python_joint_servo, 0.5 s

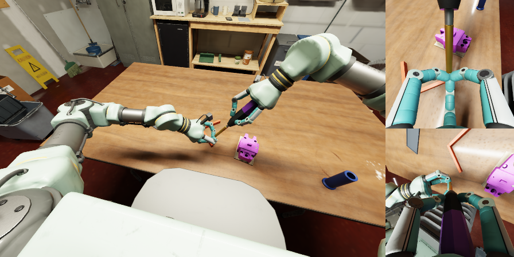R joints 93 39 -79 107 -95 92 -26, 449 -69 234, -11 48 -87, -42 -82 -40, 25, tips 0 -17 145, 20 13 146, -17 11 145. L joints 70 43 -87 126 -134 45 -57, 433 -5 105, 24 -75 -62, -75 -54 37, 0, tips 0 8 131, 7 -4 131, -7 -4 131. Torso joints 299. Base. Camera 101 17 568, 61 14 -78, 22 -98 0
right.servo_j([1.620, 0.682, -1.379, 1.860, -1.660, 1.605, -0.457])
right.gripper.move(0.025)
right.move_thumb(0.000, -0.017, 0.145)
right.move_index(0.020, 0.013, 0.146)
right.move_middle(-0.017, 0.011, 0.145)
left.servo_j([1.213, 0.752, -1.524, 2.204, -2.335, 0.788, -0.991])
left.gripper.move(0.000)
left.move_thumb(0.000, 0.008, 0.131)
left.move_index(0.007, -0.004, 0.131)
left.move_middle(-0.007, -0.004, 0.131)
torso.move(0.299)
base.move(0.000, 0.000, 0.000)

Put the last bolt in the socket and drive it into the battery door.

right.servo_j([1.616, 0.669, -1.373, 1.844, -1.673, 1.631, 0.067])
right.gripper.move(0.010)
right.move_thumb(0.003, 0.003, 0.133)
right.move_index(-0.015, -0.006, 0.120)
right.move_middle(0.013, -0.001, 0.125)
left.servo_j([1.214, 0.752, -1.523, 2.205, -2.336, 0.789, -0.990])
left.move_thumb(0.000, 0.007, 0.130)
left.move_index(0.004, -0.002, 0.129)
left.move_middle(-0.004, -0.003, 0.130)
